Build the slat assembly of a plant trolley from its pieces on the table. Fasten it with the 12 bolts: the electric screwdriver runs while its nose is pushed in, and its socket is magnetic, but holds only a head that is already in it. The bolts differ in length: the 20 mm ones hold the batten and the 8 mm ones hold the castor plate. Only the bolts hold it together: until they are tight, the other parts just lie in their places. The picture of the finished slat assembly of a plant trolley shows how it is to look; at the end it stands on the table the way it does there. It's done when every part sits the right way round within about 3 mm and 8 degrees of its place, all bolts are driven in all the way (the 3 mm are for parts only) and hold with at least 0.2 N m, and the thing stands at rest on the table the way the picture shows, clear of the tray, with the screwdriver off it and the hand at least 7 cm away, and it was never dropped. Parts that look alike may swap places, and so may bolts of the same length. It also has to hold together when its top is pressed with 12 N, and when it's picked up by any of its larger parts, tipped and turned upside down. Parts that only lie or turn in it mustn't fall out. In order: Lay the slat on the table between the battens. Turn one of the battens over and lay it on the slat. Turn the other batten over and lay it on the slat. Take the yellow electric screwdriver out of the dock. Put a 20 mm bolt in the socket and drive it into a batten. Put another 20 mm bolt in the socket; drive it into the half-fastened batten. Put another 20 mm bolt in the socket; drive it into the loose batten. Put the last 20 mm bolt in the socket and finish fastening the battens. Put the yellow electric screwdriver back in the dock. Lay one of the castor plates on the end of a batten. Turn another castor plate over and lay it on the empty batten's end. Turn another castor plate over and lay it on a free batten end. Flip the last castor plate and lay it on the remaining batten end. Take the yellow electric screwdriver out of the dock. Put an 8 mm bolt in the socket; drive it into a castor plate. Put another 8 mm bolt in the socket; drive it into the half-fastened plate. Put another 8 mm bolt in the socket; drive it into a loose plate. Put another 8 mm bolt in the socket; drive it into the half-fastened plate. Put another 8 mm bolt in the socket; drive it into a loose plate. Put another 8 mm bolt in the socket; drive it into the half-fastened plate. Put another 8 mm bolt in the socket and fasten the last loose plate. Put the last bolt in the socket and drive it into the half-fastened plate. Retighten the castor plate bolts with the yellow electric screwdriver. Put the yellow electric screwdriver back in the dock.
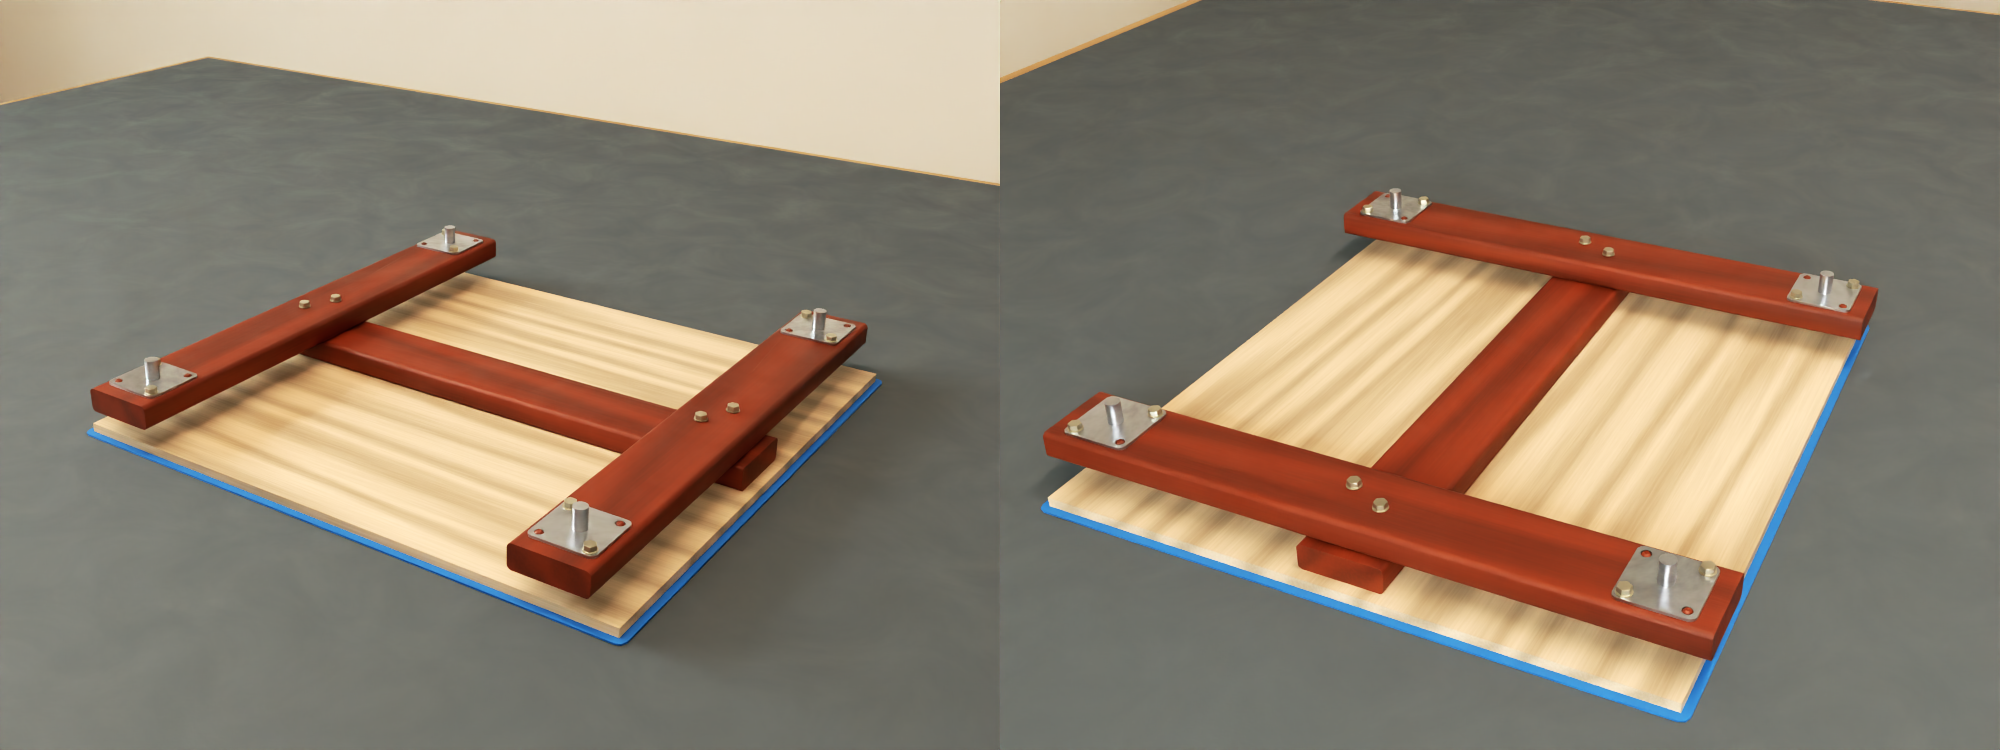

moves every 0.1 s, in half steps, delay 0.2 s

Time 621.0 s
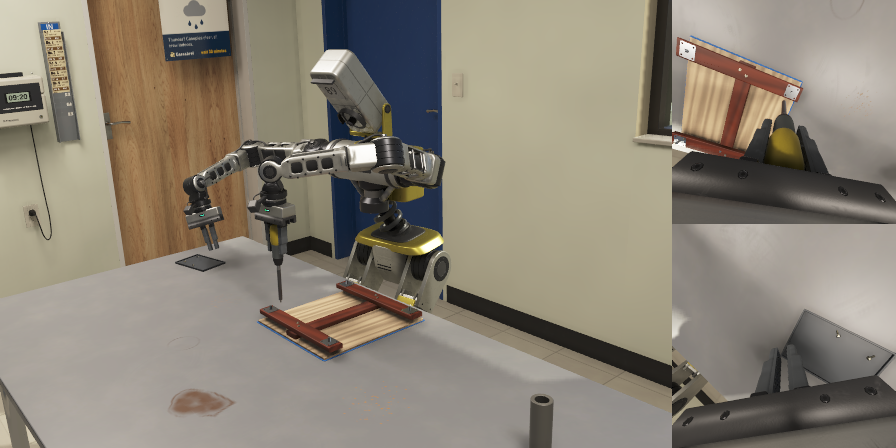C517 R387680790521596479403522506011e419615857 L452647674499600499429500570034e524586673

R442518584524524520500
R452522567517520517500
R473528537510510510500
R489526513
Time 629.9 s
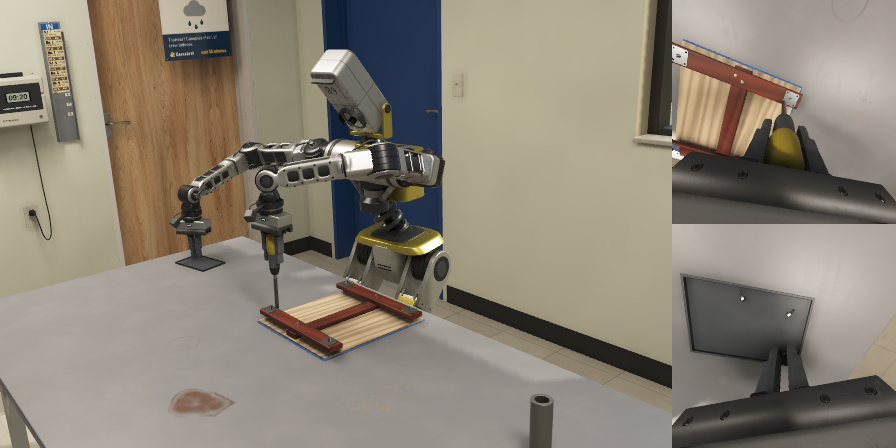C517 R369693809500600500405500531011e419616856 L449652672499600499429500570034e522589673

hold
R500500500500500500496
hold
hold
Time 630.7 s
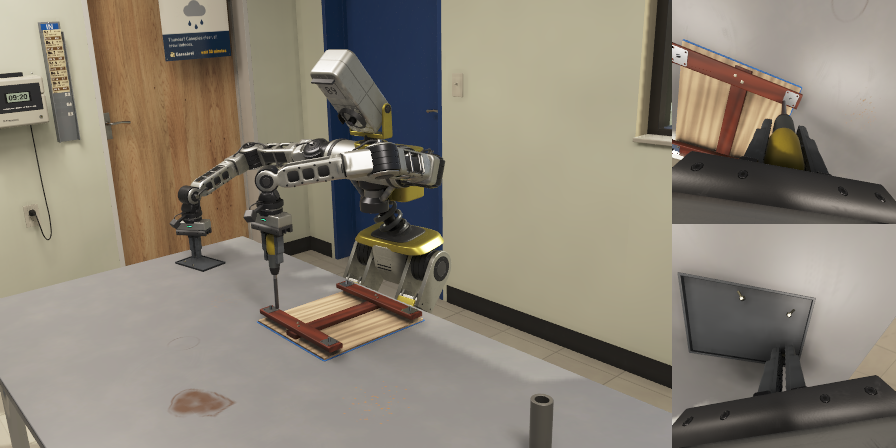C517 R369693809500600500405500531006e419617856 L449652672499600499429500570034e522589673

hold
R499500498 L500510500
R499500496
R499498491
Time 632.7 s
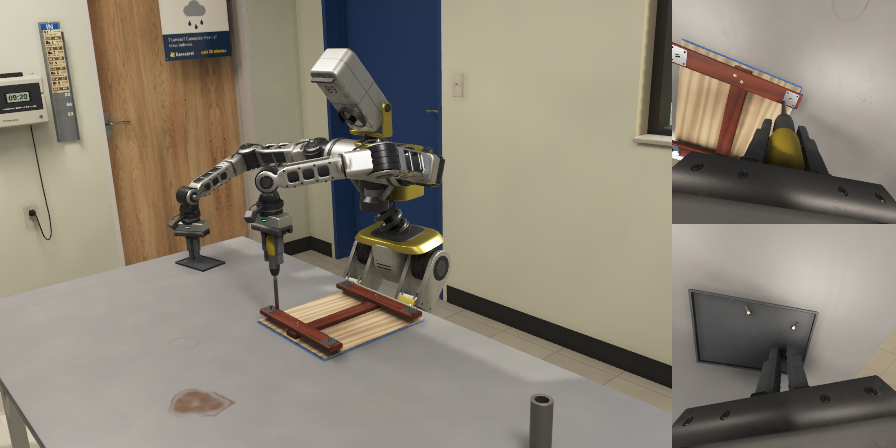C517 R368693805500600500405500531010e417617854 L449653672499600499429500570034e521589673

R504500509
R505500511
R503500510
R501500509
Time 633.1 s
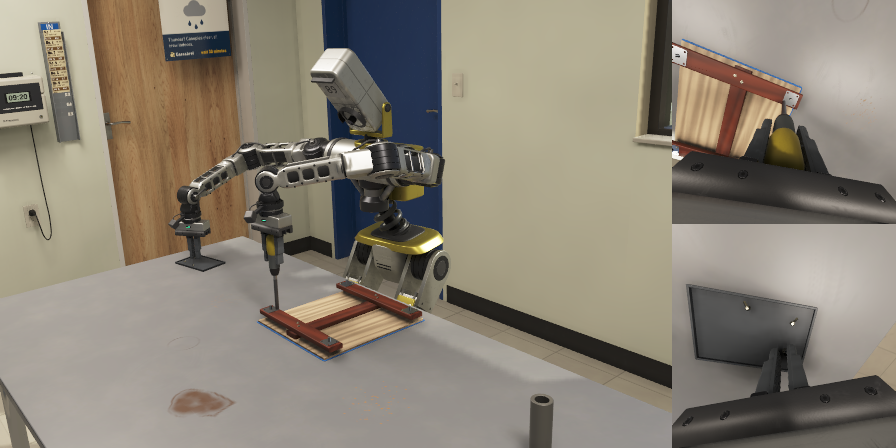C517 R369693806500600500405500531010e417616854 L449653672499600499429500570034e522589673

R503500508
R502502506
hold
R500504500
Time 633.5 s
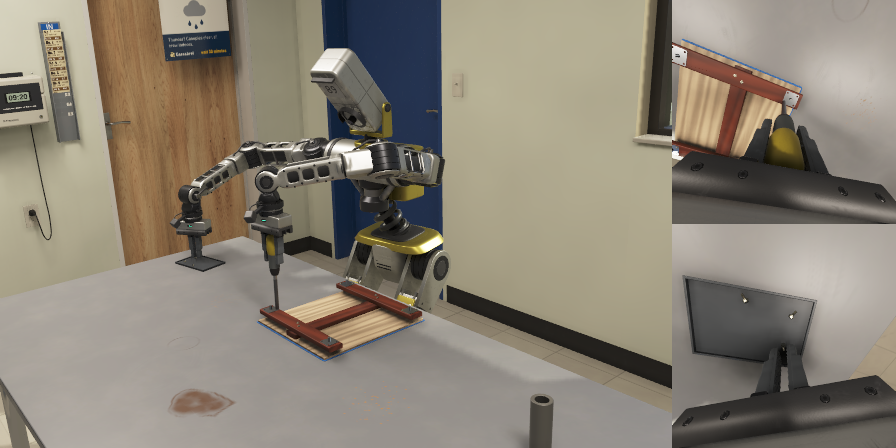C517 R369692808500600500405500531010e418616856 L449653672499600499429500570034e522589673

hold
R499504498
hold
R500502500
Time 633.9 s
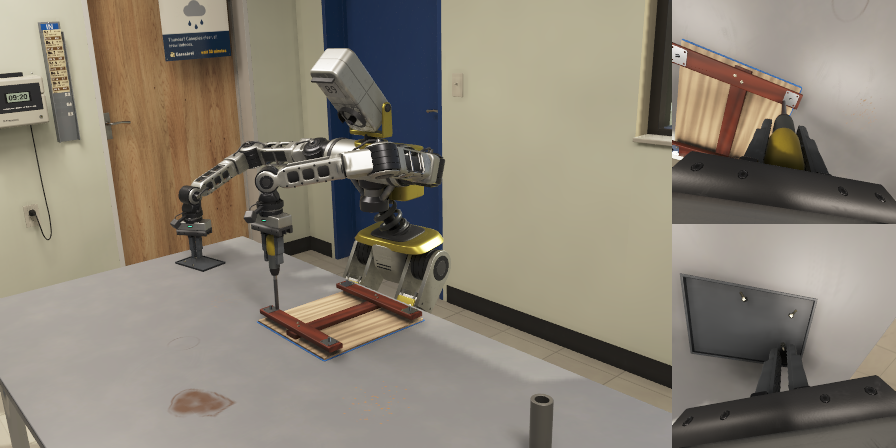C517 R369693808500600500405500531010e418616856 L449653672499600499429500570034e522589673

hold
hold
hold
hold
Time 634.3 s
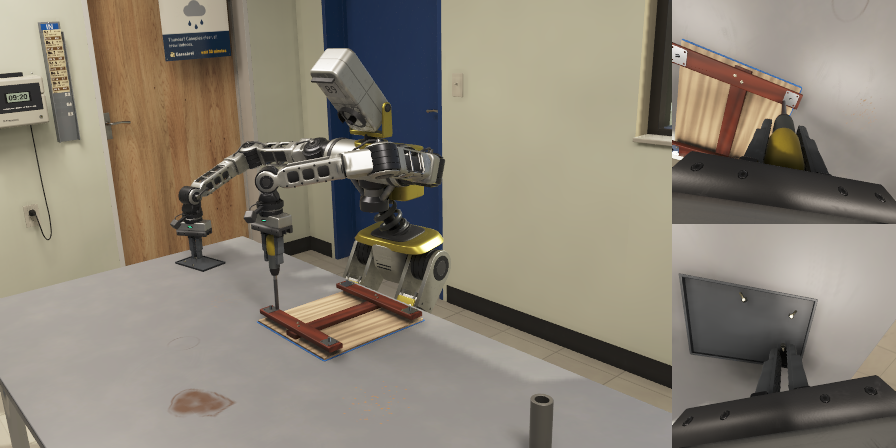C517 R369693808500600500405500531010e418616856 L449653672499600499429500570034e522589673

hold
hold
hold
R500498500
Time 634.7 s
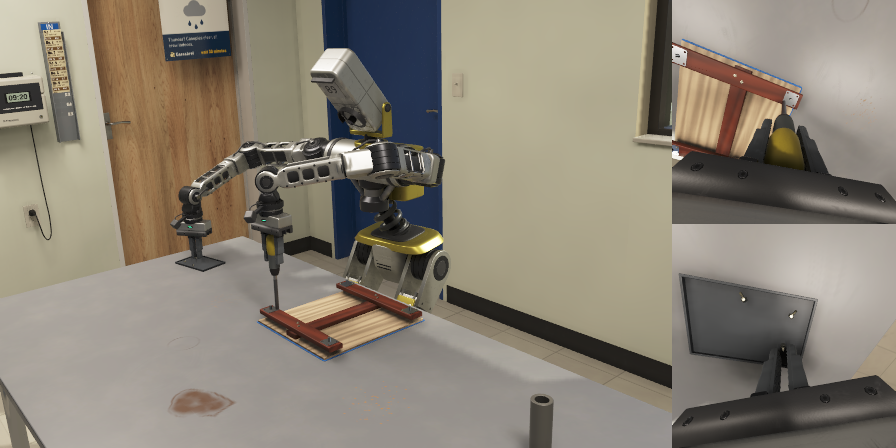C517 R369693808500600500405500531010e418616856 L449653672499600499429500570034e522589673

R498496501
R498494501499504498500
R500496500499510498500 L500508500
R500500500500516500500
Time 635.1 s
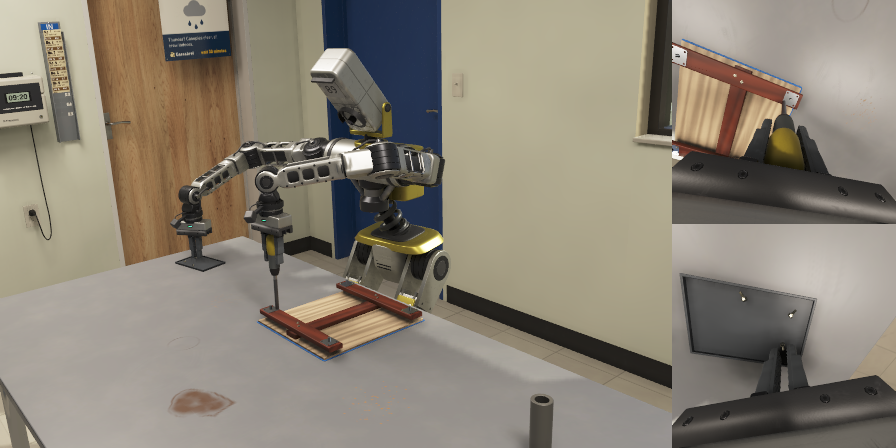C517 R369693808500600500405500531010e419616856 L449653672499600499429500570034e522589673

R500502500500520500500 L500510500
R500504500500516500500
R500506500 L499510498
R499506498
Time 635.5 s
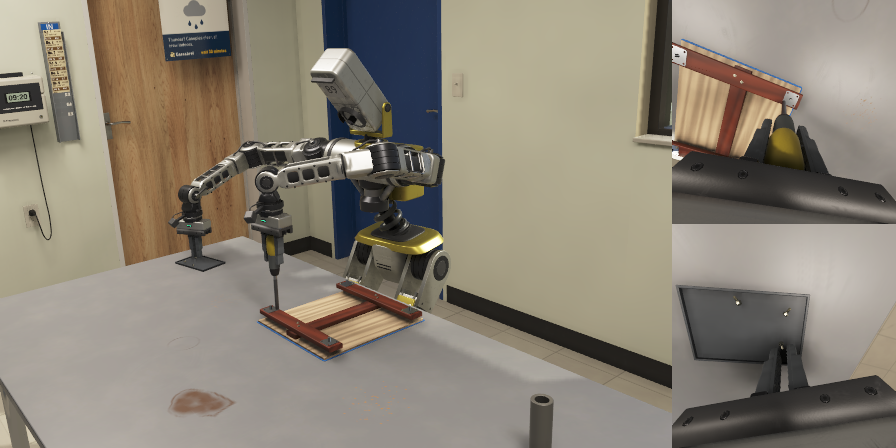C517 R369693809500600500409500540010e419615856 L449653672499600499429500570034e521589673

L499510498
hold
R500500500500500500496
hold
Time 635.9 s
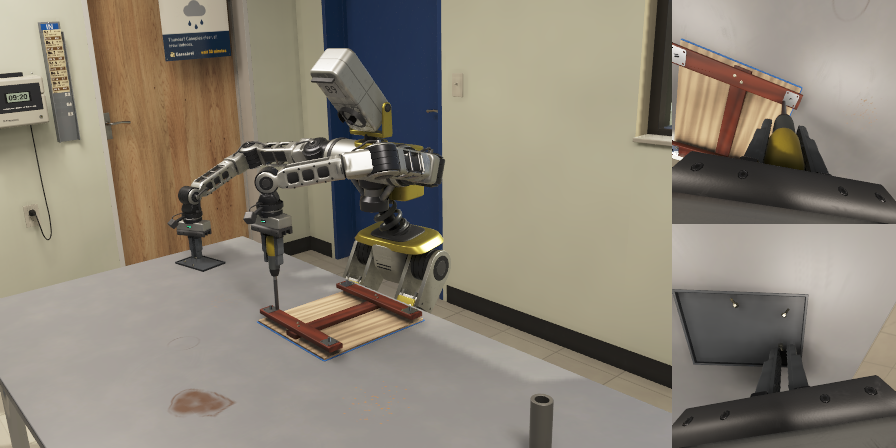C517 R369693808500600500410500543010e418616856 L449653672499600500429500570034e521590673

hold
hold
R500500500500500500495
hold
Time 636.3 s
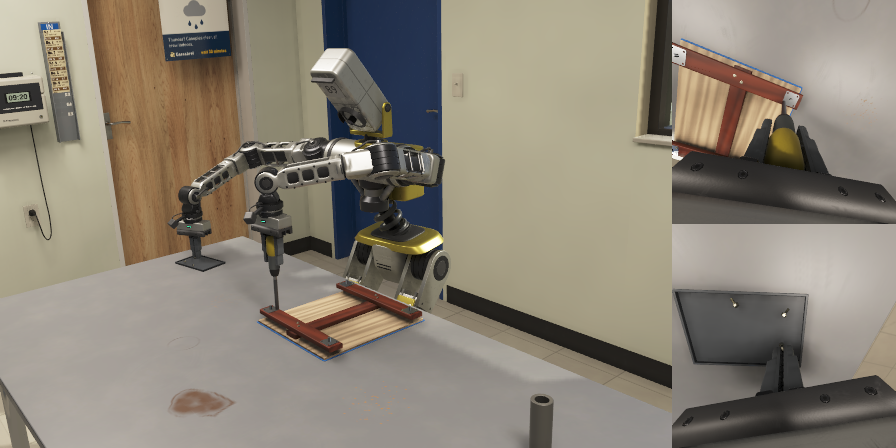C517 R369693808500600500410500543003e418616856 L449653672499600500429500570034e521590673

hold
hold
hold
hold
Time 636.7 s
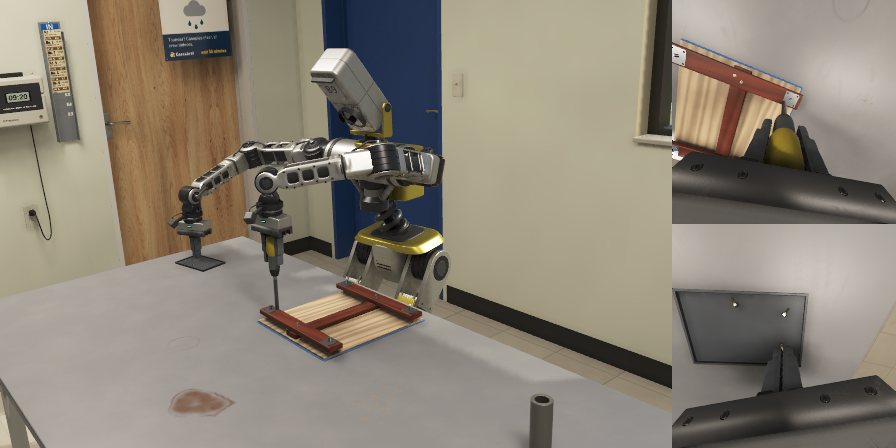C517 R369693809500600500410500543001e419616856 L449653672499600500429500570034e521590673

hold
hold
hold
hold
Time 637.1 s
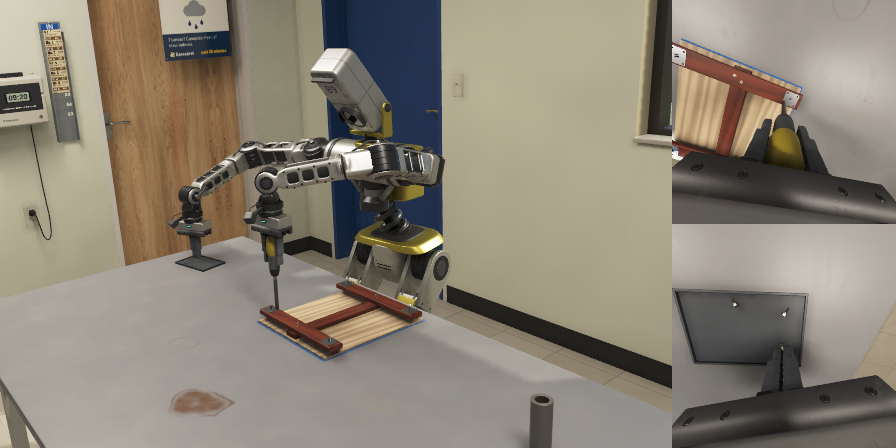C517 R369693809500600500410500543002e419616856 L449653672499600500429500570034e521590673

hold
hold
hold
hold
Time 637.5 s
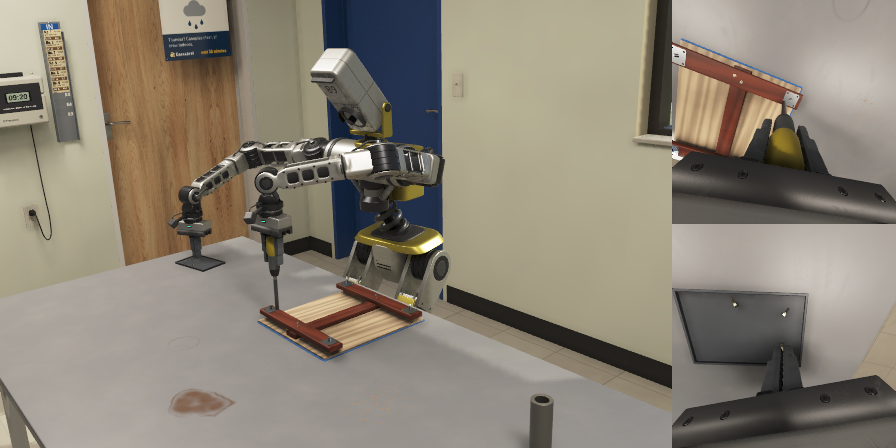C517 R369693809500600500410500543002e419616856 L449653672499600500429500570034e521590673

hold
hold
L500508500
R500490500 L500502500
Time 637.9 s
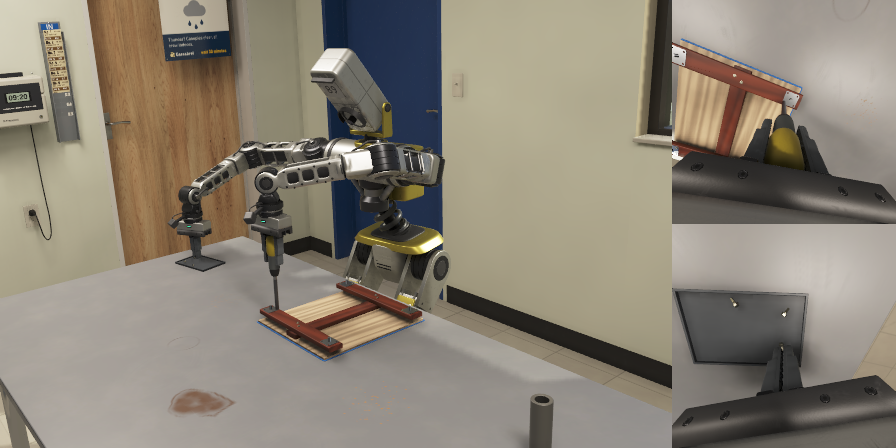C517 R369693809500600500410500543002e419616856 L449653672499600500429500570034e521590673

R502476499 L502494499
R507464490498496497500 L502492499
R517460475495492494500 L502490499
R535468453487484489500 L500482500
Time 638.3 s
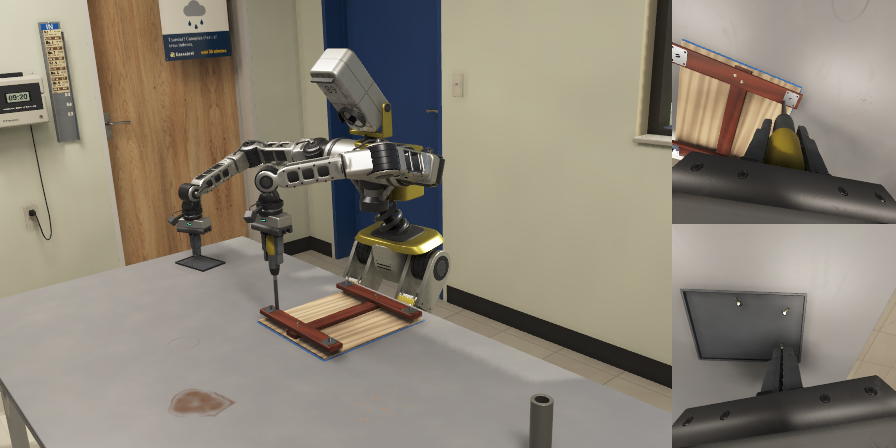C517 R370690808500600500410500543002e419615857 L449652672499600500429500570034e521589673

R552478432481478484500 L500474500
R564486419476472480500 L499464506
R566488415475472479500 L502454513
R566488415473472483500 L503448535
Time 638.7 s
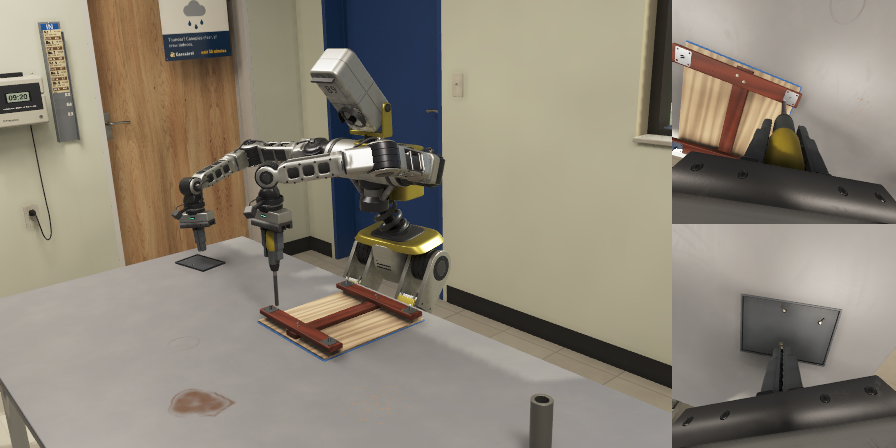C517 R378684797510599490406513530002e419614857 L449649672499600499429500570034e522588673

R566486415471472484500 L505450558
R568484413469472485500 L504452574
R568484413469474485500 L505454578
R567488412468474486500e486512473 L503452579e494464526
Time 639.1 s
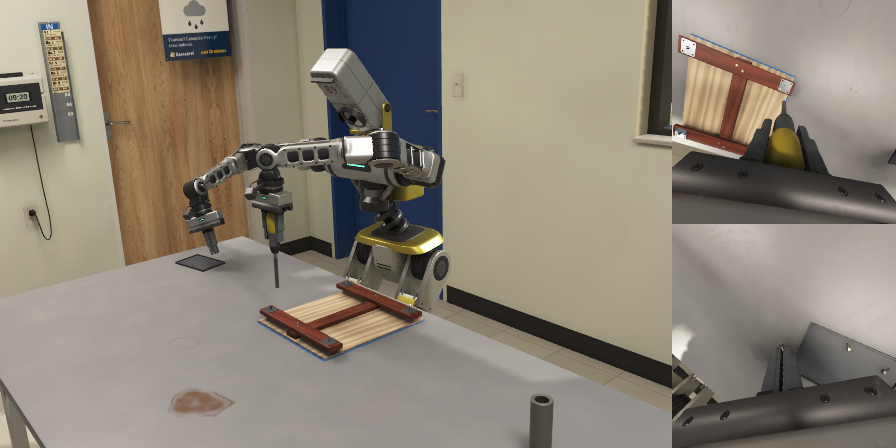C517 R392681778526593474404528506002e417617853 L450638681499600499429500570034e523582675

R567490412466474487500 L505452578
R567488412466476487500 L506458577
R569486415465478489500 L505468571
R568484416464478491500 L502490548
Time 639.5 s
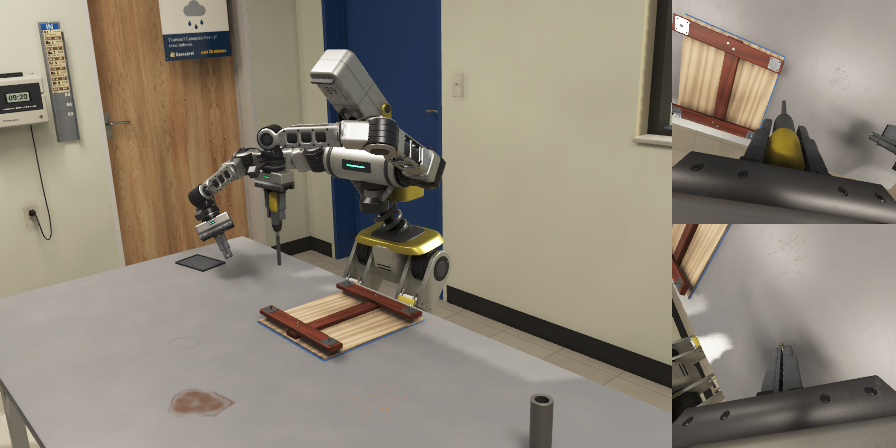C517 R407678760541582460409536480002e414620847 L451629697499600499429500570034e522575680

R564484419464480491500 L501510522
R563480417463482493500
R565480416461482494500 L500506500
R566480415461484494500e495534452
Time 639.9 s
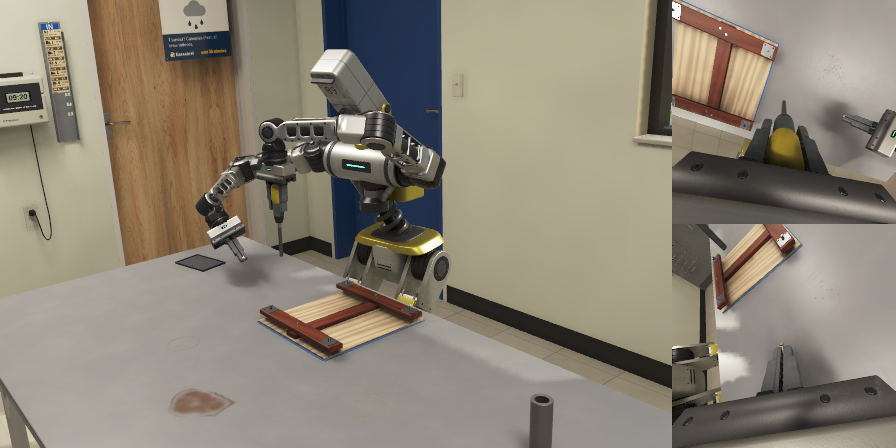C517 R421675742553567448416533457002e411626840 L452628706499600499429500570034e520572683

R566482417461484494500
R564482419459486495500
R563482417458488496500
R563480420460490497500
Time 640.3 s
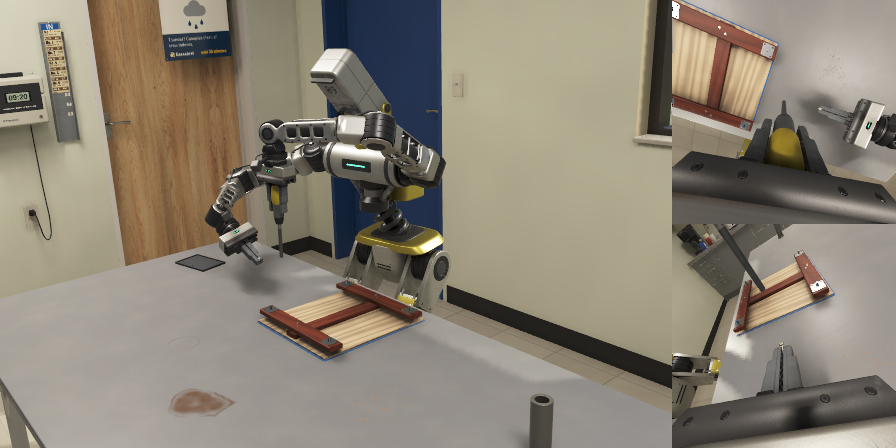C517 R435671724563548439424521438002e410633830 L451628706499600499429500570034e520572683

R560480426463492497500
R546486447470496497500
R528492467482498499500
R513496483490498500500
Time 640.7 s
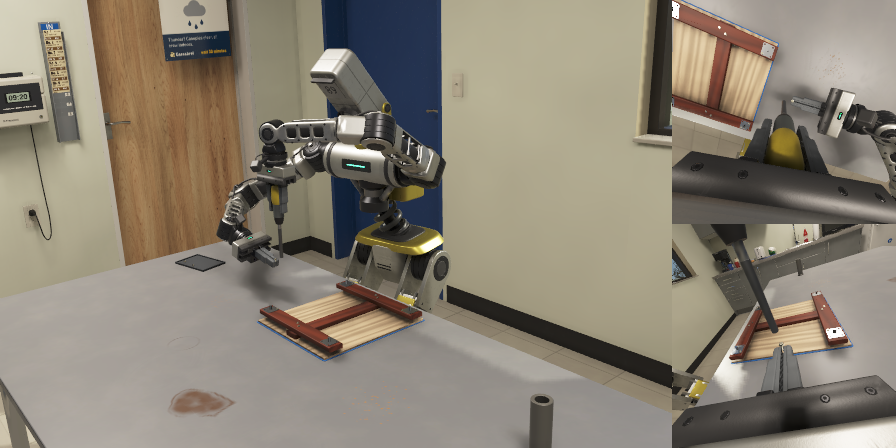C517 R448667707569528433429504429002e413645817 L451628706499600499429500570034e520572683

hold
hold
hold
hold
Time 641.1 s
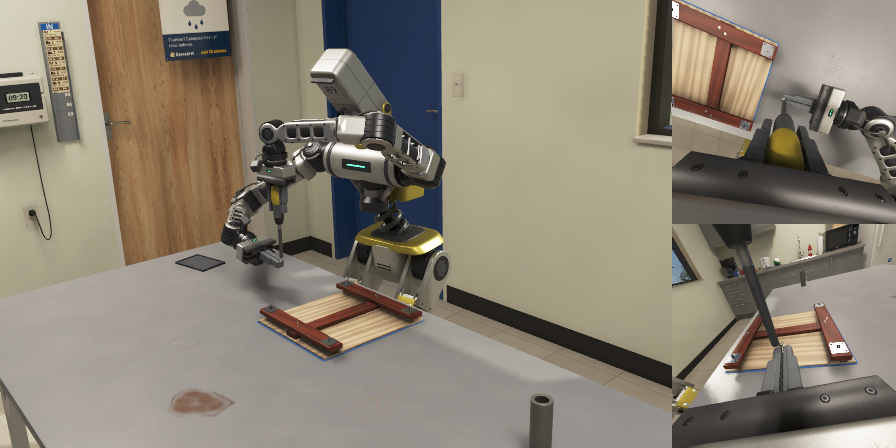C517 R451666704570523432430500428002e415649813 L451628706499600499429500570034e520572683

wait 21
L499498498
L497496492
L495496489
L497498492
R500498500 L500502497
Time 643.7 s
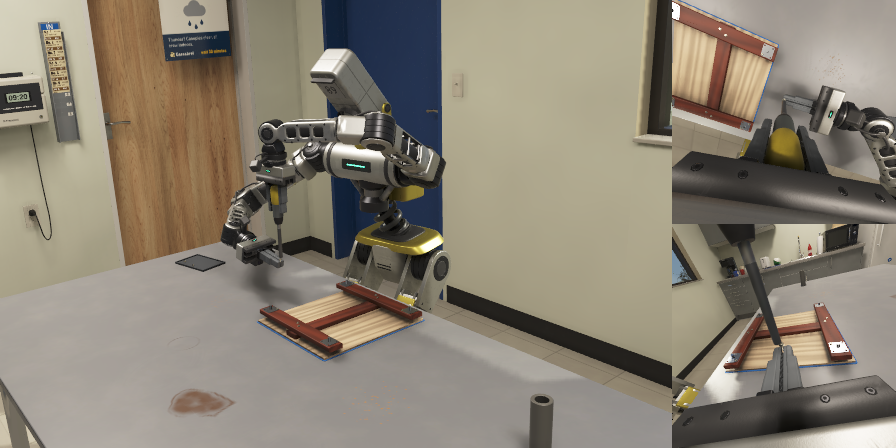C517 R451666704570523432430500428002e415649814 L451628705499600500429500570034e520573683

L503504500
L500504500
L500506500
L500508500
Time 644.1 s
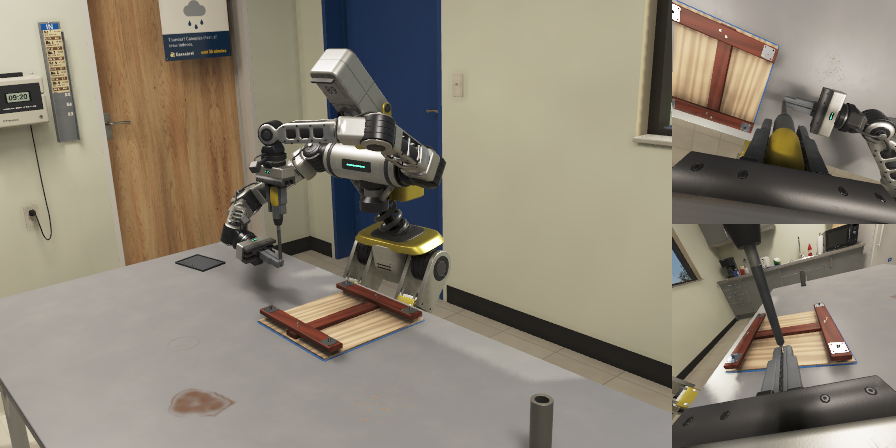C517 R451666704570523432430500428002e415649814 L451628704499600499429500570034e520573683

hold
L500506500
hold
L501508502
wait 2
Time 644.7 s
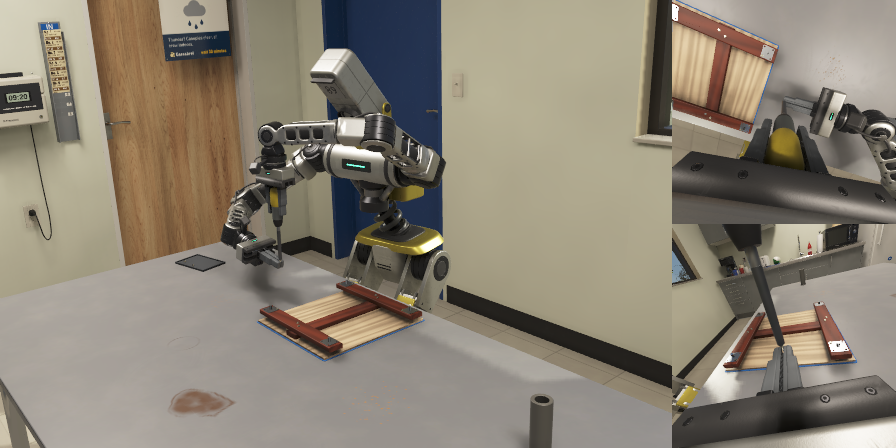C517 R450666704570524432430500428002e415649814 L451629704499600500429499570034e520573682

hold
L502506499
R500496500
hold
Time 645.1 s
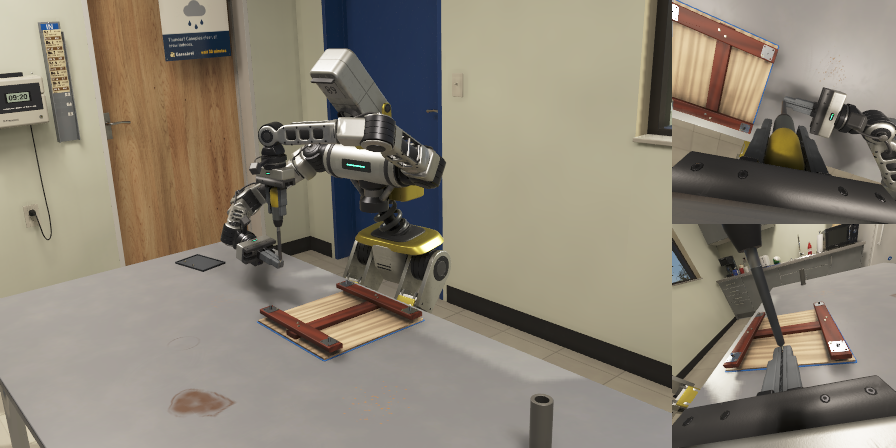C517 R451666704570524432430500428001e415649814 L451629704499600499429500570034e520573682

hold
hold
hold
hold
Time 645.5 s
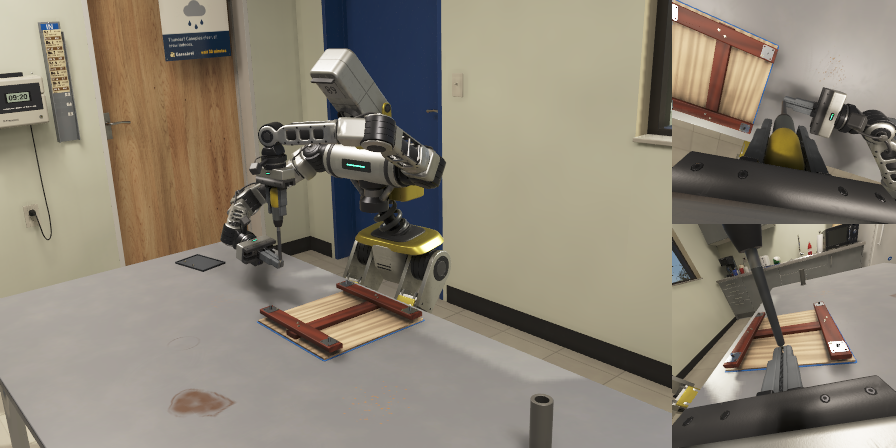C517 R451666704570524432430500428002e415649814 L451629704499600500429499570034e520573682

hold
hold
hold
hold
